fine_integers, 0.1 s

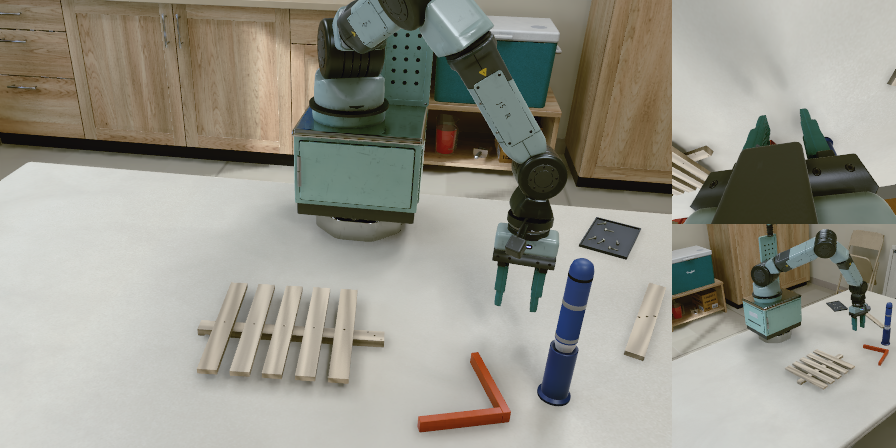R 354 306 69, 8 -1 -100, 13 99 0, 45. Camera 1276 149 682, -87 -14 -47, -16 99 1
35375,30561,6923,2054,30544,-95,4489

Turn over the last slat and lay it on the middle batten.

32907,35530,6821,2708,30324,-60,4489
